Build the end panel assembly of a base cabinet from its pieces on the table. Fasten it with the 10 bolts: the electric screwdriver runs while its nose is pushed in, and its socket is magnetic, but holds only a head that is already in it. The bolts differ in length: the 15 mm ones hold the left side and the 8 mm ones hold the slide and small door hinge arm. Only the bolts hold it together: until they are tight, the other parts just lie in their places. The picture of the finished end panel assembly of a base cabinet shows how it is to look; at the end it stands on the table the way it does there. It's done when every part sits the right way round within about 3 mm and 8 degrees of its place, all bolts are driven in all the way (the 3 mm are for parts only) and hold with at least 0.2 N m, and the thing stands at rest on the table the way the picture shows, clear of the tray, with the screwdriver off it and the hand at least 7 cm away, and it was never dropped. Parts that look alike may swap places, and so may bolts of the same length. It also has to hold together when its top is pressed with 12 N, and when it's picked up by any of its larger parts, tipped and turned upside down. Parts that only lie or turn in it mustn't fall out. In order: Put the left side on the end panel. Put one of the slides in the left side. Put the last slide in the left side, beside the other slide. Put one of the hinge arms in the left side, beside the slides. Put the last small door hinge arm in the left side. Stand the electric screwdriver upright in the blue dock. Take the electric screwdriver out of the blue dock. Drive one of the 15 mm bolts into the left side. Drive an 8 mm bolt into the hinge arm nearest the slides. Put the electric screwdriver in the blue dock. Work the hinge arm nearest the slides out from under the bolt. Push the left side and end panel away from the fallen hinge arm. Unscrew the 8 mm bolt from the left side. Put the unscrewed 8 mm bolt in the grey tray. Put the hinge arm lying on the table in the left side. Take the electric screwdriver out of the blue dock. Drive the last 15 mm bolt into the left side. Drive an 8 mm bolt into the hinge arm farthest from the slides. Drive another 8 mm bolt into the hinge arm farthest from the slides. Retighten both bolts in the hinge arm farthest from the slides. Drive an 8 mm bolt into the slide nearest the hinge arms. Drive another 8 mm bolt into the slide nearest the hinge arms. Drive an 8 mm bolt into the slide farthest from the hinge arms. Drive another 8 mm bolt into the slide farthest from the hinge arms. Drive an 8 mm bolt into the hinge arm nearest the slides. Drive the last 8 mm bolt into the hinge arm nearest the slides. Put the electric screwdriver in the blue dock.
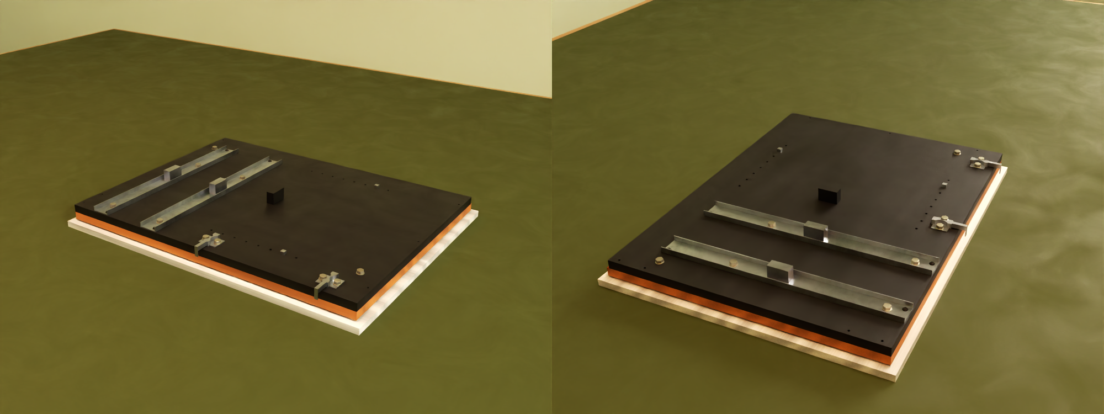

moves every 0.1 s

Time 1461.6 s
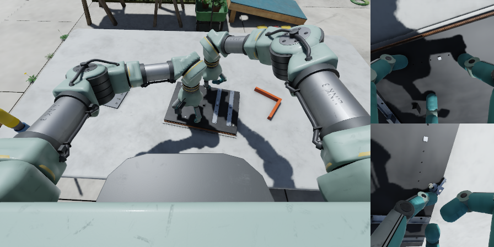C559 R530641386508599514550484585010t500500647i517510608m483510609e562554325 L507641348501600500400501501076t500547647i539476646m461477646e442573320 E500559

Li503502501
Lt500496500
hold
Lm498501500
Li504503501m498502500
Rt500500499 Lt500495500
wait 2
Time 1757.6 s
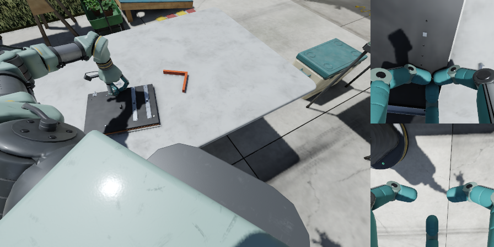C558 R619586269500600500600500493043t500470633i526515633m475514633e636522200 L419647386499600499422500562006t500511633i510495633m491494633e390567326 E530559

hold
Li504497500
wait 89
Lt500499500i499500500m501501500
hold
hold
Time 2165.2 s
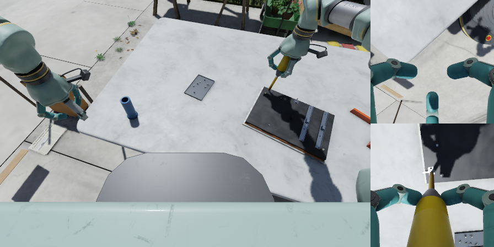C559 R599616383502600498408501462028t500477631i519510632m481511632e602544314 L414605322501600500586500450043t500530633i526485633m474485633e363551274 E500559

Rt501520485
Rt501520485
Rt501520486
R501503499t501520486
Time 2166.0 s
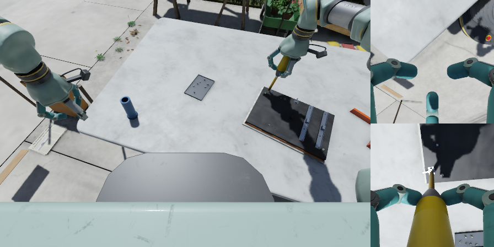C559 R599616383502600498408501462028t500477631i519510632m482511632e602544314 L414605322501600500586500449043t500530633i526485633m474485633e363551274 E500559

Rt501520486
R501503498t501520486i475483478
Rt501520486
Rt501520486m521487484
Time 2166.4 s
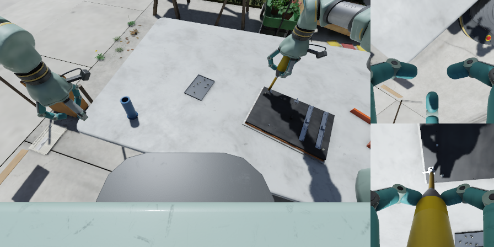C559 R599616383502600498408501462028t500477631i519510632m482511632e602544314 L414605322501600500586500450043t500530633i526485633m474485633e363551274 E500559

Rt501520485
Rt501521485
R501503498t501520485
R501504498t501520486
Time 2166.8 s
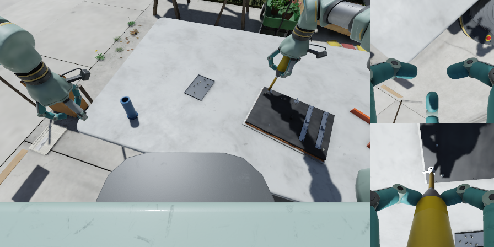C559 R599616383502600498408501462028t500477631i519510632m482511632e602544314 L414605322501600500586500449043t500530633i526485633m474485633e363551274 E500559

Rt501520486
Rt501520485i475483477
Rt501520485
R500503498t501520486
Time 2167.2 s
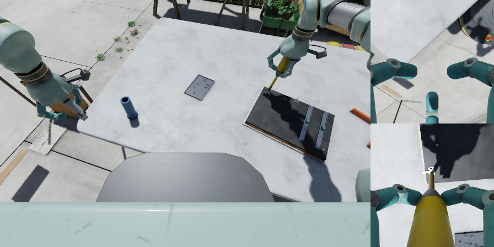C559 R599616383502600498408501462028t500477631i519510631m481511632e602544314 L414605322501600500586500449043t500530633i526485633m474485633e363551274 E500559

Rt501520486i475483478
Rt501520486
Rt501520486
R501498498t501520486i475484479
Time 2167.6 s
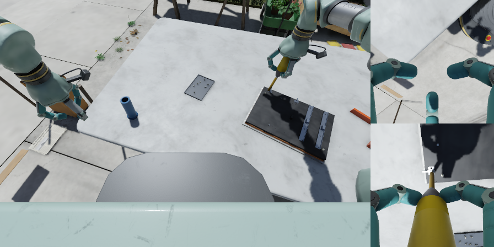C559 R599616383502600498408501461028t500477631i522506631m485514631e602544314 L414605322501600500586500450043t500530633i526485633m474485633e363551274 E500559

R500482497t501521485i473487479m517483484
R500466496t501520486i472488479
R500464497t501521485i471487477m517482483
R500466497t501521485i470485474
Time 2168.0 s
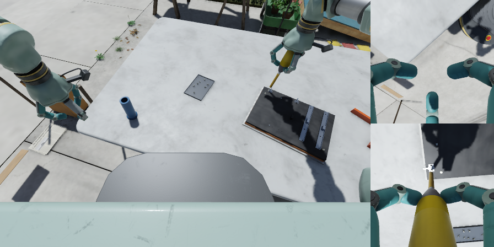C559 R598609382502600498408501462028t500477631i520509632m483512632e603540312 L414605322500600500586500449043t500530633i526485633m474485633e363551273 E500559

R500481496t501521485i471485474
Rt501521485
Rt501521485i472485475m520483482
Rt501520486
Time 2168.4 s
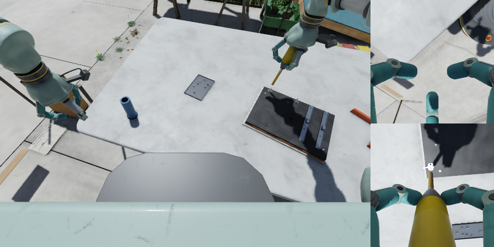C559 R599606382502600498408501462028t500477631i518510632m481511632e603538313 L414605322500600500586500450043t500530633i526485633m474485633e363551274 E500559

Rt501520486
hold
Ri474482475m522486482
hold
hold
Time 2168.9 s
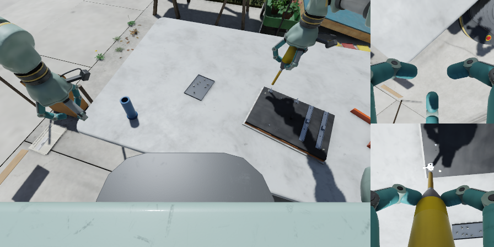C559 R599606382502600498408501462028t500477631i517511632m480510632e603538313 L414605322500600500586500449043t500530633i526485633m474485633e363551273 E500559

Rt501521486
Rt501520486
Rt501520486
Rt501520486
Rt501521486
Rt501521486
Rt501520486
Rt501520486
hold
Rm523487482
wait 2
Rt501521485i475482475
Rt501521485
Rt501521485
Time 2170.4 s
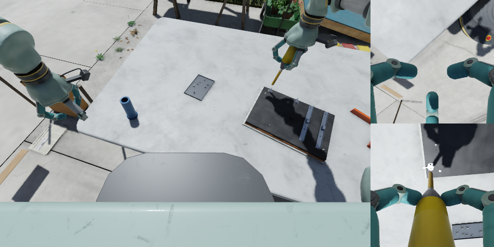C559 R599606382502600498408501462028t500477631i518511632m480510632e603538313 L414605322500600500586500449043t500530633i526485633m474485633e363551273 E500559

hold
hold
hold
Rt501520486
Rt501520486m523487481
Ri475481475
Rt501521485
Rt501521486
Rt501520486i476482476
Rt501520486
Rt501520486
Ri475482476
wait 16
Ri475481475
hold
hold
Ri476482476
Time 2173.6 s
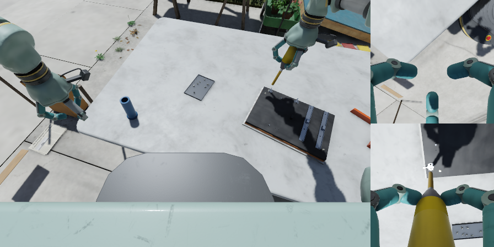C559 R599606382502600498408501462028t500477631i518510632m481510632e603538313 L414605322500600500586500449043t500530633i526485633m474485633e363551273 E500559

hold
hold
Ri475481475
hold
hold
Ri476482476
hold
hold
Ri475481475
hold
hold
Ri476482476
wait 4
Ri475481475
hold
hold
Rt501520487i476482476
hold
hold
Rt501521486i475481475m523487481
hold
hold
Rt500520487i476482476
hold
Rt500520486
Rt500521486i475481475
hold
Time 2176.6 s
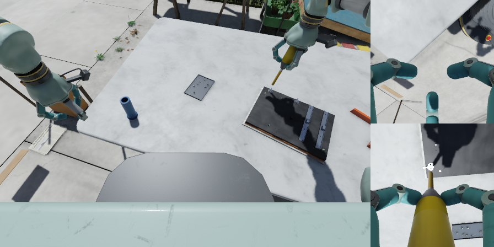C559 R599606382502600498408501462028t500476631i518510632m481511632e603538312 L414605322500600500586500449043t500530633i526485633m474485633e363551273 E500559

hold
Rt500520487i476482476
hold
Rm523486480
Rt500521486i475482475
hold
hold
Rt500520487i475482476
hold
hold
Rt500521486i475482475
hold
hold
hold
Rt500520487
hold
hold
Rt500521486
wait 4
Rm523485480
hold
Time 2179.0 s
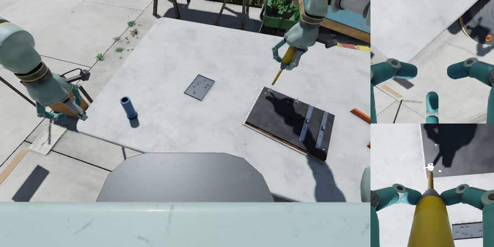C559 R599606382502600498408501462028t500476631i518510632m481511632e603538312 L414605322500600500586500449043t500530633i526485633m474485633e363551273 E500559

hold
Rt500520487
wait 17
Ri475482476 B500499498
B499492487
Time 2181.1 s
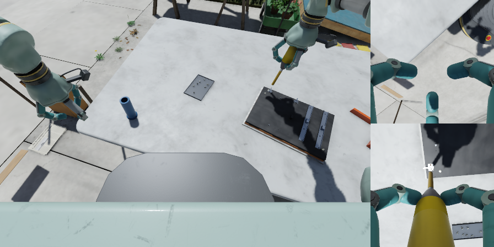C559 R599606382502600498407501462028t500476632i518510632m481510632e603538313 L414605322501600500586500449043t500530633i526485633m474485633e363551273 E500559

B497480471
B496471457
B496469455
B497476465
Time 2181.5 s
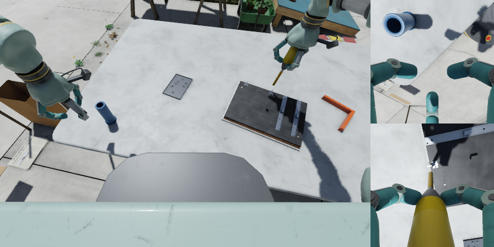C559 R606606378501600498407500464028t500476632i518510632m481510632e606537310 L421603321500600500585500448043t500530633i526485633m474485633e365549272 E500559

B499487482
B504489484
B510481472
Rt500521486 B514471457
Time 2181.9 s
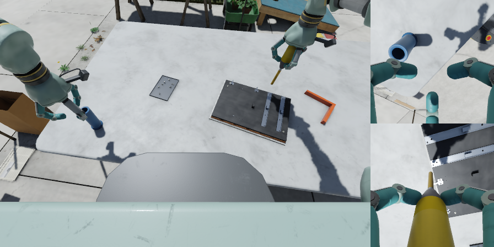C558 R604603379503600498407502463028t500476632i518510632m481510632e607537311 L418605323502600500585499448043t500530633i526485633m474485633e367550273 E500559

B514469455
B511476466
Rt500520487
hold
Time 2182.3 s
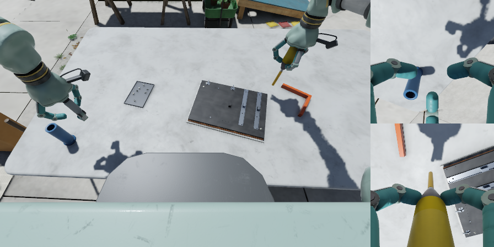C560 R595611378500600497408499462028t500476632i518510632m481510632e597540308 L411606318499600500586501450043t500530633i526485633m474485633e357553268 E500558

hold
hold
Rt500521486
hold
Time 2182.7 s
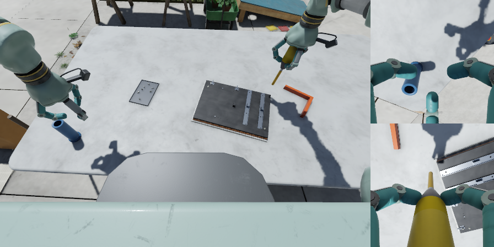C558 R602602383502600498408501461028t500476632i518510632m481510632e607534314 L417601322501600500587499450043t500530633i526485633m474485633e367547273 E500559

hold
Rt500520487
hold
hold
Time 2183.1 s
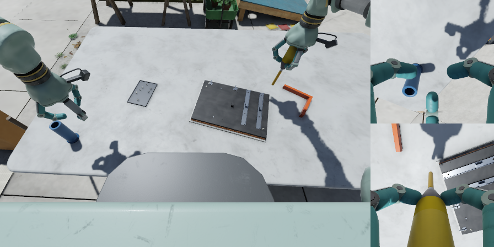C559 R598606382502600498408501462028t500476632i518510632m481510632e602537312 L413604322500600500586500450043t500530633i526485633m474485633e362550273 E500559

Rt500521486
hold
hold
Rt500520487
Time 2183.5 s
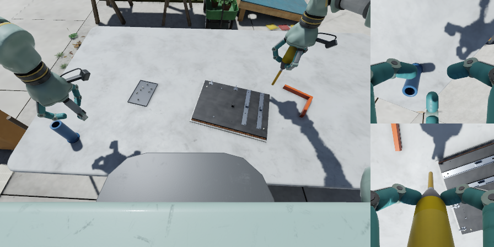C559 R599605383502600498407501462028t500476632i518510632m481510632e603536314 L414603324500600500586500449043t500530633i526485633m474485633e363549276 E500559

hold
hold
Rt500521486
hold
hold
Rt500520487
hold
hold
Rt500521486
hold
hold
Rt500520487
hold
hold
Rt500521486i476483476m523485480
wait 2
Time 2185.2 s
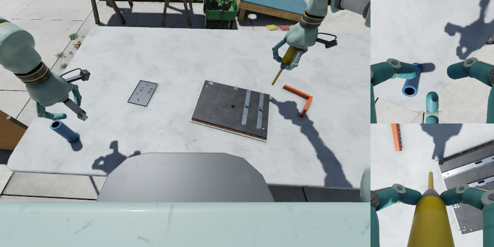C559 R599604383502600498407501462028t500476632i518510632m481510632e603536314 L414603324500600500586500449043t500530633i526485633m474485633e363549276 E500559

hold
hold
hold
hold
Rt500520487
hold
hold
Rt500521486
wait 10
L501499501500497500500
L503501503500493500500
L507503508500486500500
L511505513501479499500
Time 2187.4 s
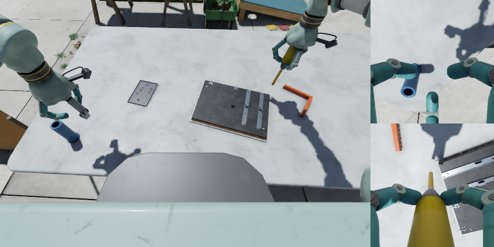C559 R599604383502600498407501462028t500476632i518510632m481510632e603536314 L415603325500600500589500454043t500530633i526485633m474485633e363549277 E500559

L515506519501470499500
L519508524501462499500
L521509529500455499500
L523511531500452498500
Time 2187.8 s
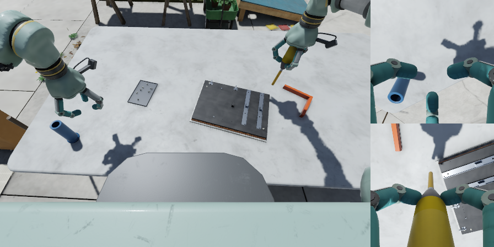C559 R599604383502600498407501462028t500476632i518510632m481510632e603536314 L421606333501600501600499494043t500530633i526485633m474485633e367552284 E500559

L524512532500450498500
L524513533501449498500
L525513533500449498500
L525513534500449498500
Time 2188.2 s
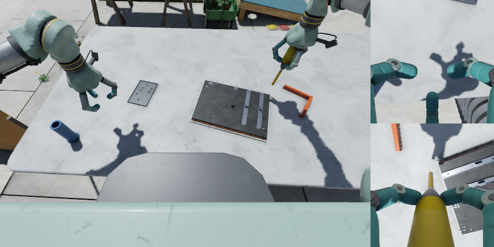C559 R599604383502600498407501462028t500476632i518510632m481510632e603536314 L428611344503600501589497545043t500530633i526485633m474485633e374558293 E500559

L525513533500449498500
L525513533500449498500
L525513533500449498500
L525512533500449497500
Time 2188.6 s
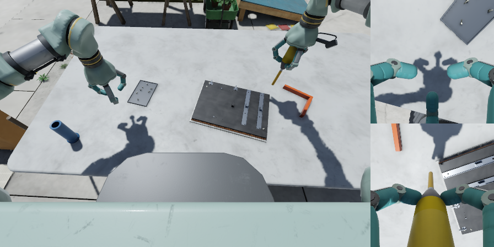C559 R599604383502600498407501462028t500476632i518510632m481510632e603536314 L435615354504600502554496584043t500530633i526485633m474485633e383564302 E500559

L525513533499449497500e536524525
L524513533499449497500
L524514532499449497500e536516523
Rm523485479 L524513532499449497500e535508522
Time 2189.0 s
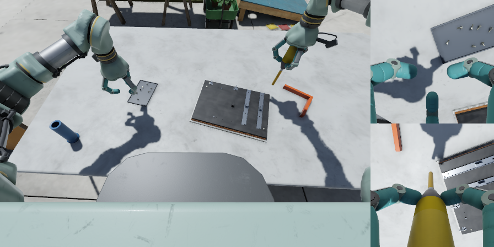C559 R599604383502600498407501462028t500476632i518510632m481510632e603536314 L443619364505600503503497600043t500530633i526485633m474485633e393570309 E500559

L524513531499449497500e534503522
L524513532498449497500
Rt500520487 L523513532498449496500e538503521
L523513533498449496500
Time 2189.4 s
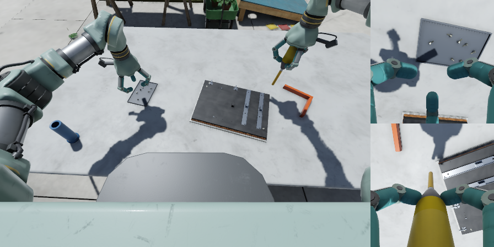C559 R599604383502600498407501462028t500476632i518510632m481510632e603536314 L450624374507600503452500588043t500530633i526485633m474485633e403571315 E500559

L522514532498451496500e540501519
Rt500521486 L521516529498454497500
L518521525499461497500
L515524520499468498500e534507511
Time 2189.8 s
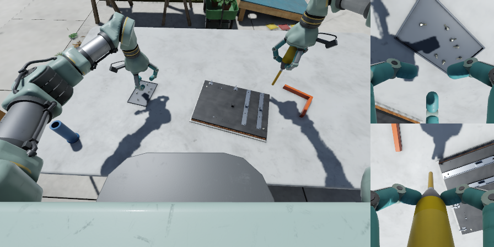C559 R599605383502600498407501462028t500476632i518510632m481510632e603536313 L457629383508600504418504556043t500530633i526485633m474485633e414572320 E500559

Rt500520487 L510527513499477498500
L506528508500485499500
L503523503
Rt500521486 L501518501
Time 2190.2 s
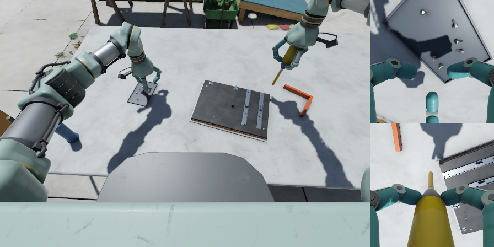C560 R599607382502600498408501461028t500476632i518510632m481510632e604539313 L460640384508600505409506541043t500530633i526485633m474485633e421578318 E500559

hold
L499504499
Rt500520487
hold
hold
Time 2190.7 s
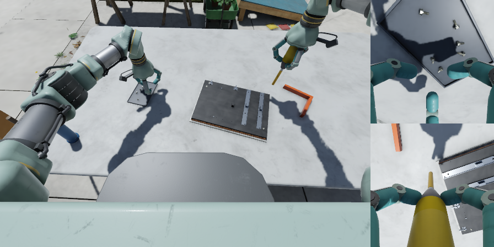C559 R600607382502600498408501461028t500476632i518510632m481510632e604539313 L460642385508600505409505541043t500530633i526485633m474485633e422580318 E500559

Rt500521486
hold
hold
Rt500520487
hold
hold
Rt500521486
hold
hold
Rt500520487
hold
hold
Rt500521486
hold
hold
Rt500520487
hold
Ri476483477
Rt500521486
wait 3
Rt500520487
hold
Rm524484479
Rt500521486
hold
hold
Rt500520487 Lt500496500i498501500m502501500
L499499498t500495500i496502500m504502500
L499500498500501499500t500494500i494504500m507504500
L499501498501501498500t500496500i494503500m505503500
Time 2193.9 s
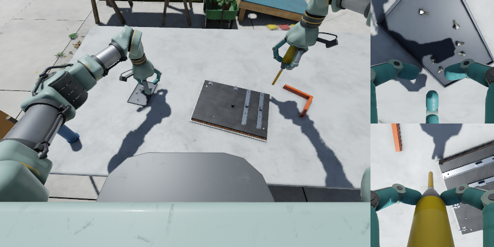C559 R600607382502600498408501461028t500476632i518510632m481510632e604539313 L460642384508600505409505541035t500525632i523487633m478487633e422580318 E500559

L498503498502502497500t500495500i494503500m506504500
Rt500521486 L498504498502503497500t500491500i490505500m507504500
L498505497502504497500t500491500i494504500m505503500
L498505498502504497500t500492500m505503500
